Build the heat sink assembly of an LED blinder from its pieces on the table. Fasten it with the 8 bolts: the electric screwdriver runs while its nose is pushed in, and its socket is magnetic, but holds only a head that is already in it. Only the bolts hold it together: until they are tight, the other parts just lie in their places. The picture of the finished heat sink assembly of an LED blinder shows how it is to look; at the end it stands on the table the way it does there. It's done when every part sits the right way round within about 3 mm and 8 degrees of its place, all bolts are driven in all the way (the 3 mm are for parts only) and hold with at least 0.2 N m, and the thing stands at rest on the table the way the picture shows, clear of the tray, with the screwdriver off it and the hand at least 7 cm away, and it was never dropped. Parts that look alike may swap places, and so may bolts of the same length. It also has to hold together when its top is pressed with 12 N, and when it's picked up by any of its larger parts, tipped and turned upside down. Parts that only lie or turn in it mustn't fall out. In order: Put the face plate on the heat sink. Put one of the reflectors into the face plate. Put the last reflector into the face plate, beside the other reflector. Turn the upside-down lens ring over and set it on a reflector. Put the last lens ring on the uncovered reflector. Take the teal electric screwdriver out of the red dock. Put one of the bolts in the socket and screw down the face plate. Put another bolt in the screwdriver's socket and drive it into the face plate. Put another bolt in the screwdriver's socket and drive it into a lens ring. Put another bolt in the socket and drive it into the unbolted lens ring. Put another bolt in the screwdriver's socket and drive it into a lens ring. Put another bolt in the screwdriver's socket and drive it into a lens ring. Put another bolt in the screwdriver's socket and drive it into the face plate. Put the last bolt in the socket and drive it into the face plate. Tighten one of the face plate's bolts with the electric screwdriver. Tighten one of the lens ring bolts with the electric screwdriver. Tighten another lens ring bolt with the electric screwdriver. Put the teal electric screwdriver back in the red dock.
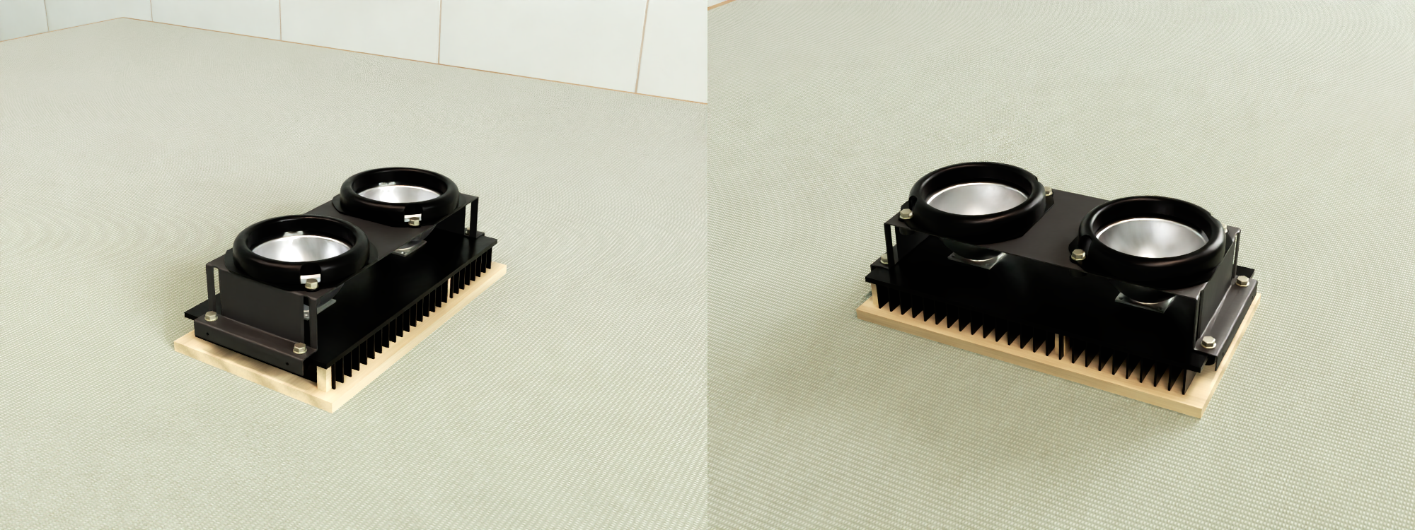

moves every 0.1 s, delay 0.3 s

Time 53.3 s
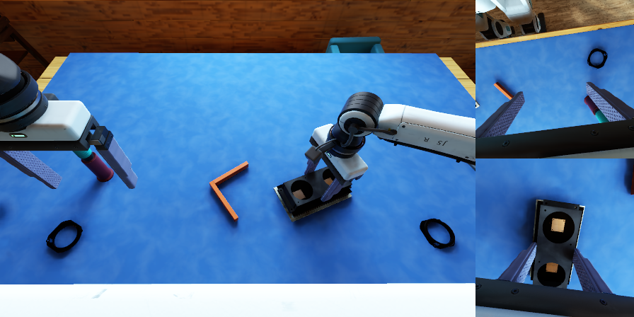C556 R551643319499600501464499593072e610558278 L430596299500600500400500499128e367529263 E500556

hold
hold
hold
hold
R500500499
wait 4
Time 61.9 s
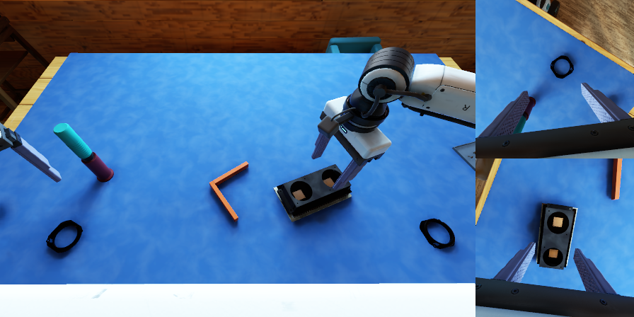C556 R551623319499600501464499593080e612550278 L385612300500600499424500436104e358535235 E500556

L455517504500480501496
L455517505500480501500
L453516504500480501496
L453516502500480501500
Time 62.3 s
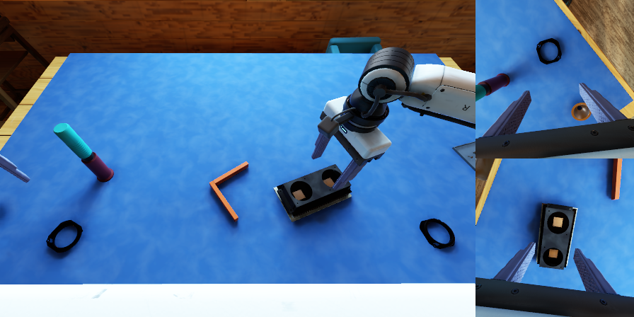C556 R551623319499600501464498593080e612550278 L363620302500600499450500413096e358536231 E500556

L454517502501480501497
L458515502501481501500
L463513502500483501500
L472510503500488501500
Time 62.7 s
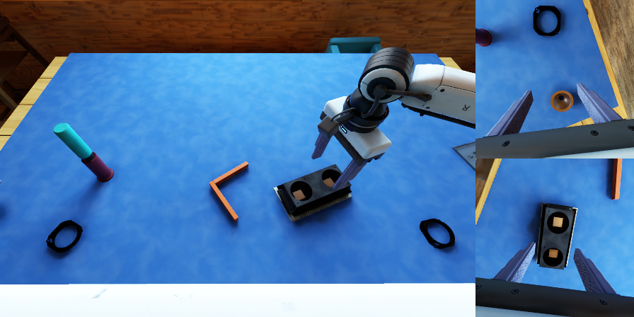C556 R551623319499600501464499593080e612550278 L346626303500600499476499403089e358537235 E500556

L481507503501492501500
L490503502501496500500
L497501500500499500500
L500500500
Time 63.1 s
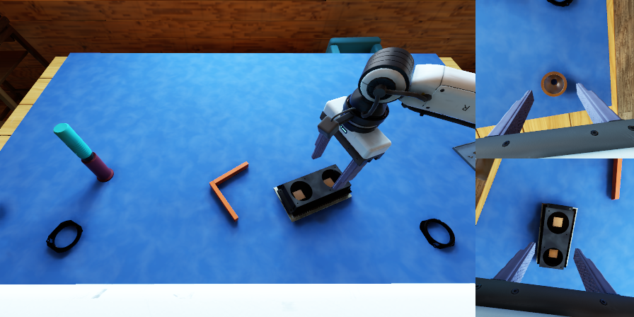C556 R551623319499600501464499593080e612550278 L332632304500600499498499400089e359539241 E500556

hold
hold
R500499500 L500498500
hold
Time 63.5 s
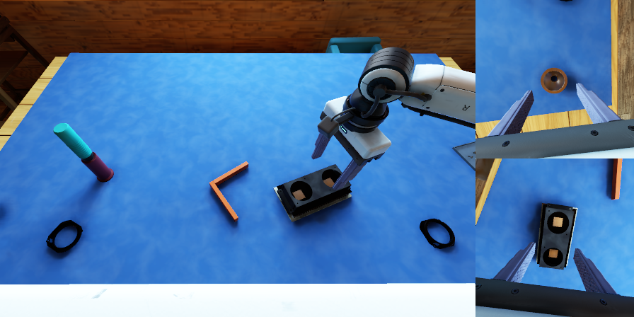C556 R551623319499600501464499593080e612550278 L330632304500600500500500400089e360539243 E500556

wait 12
L500501500
L501506500
L503512500
L504521501500499501500
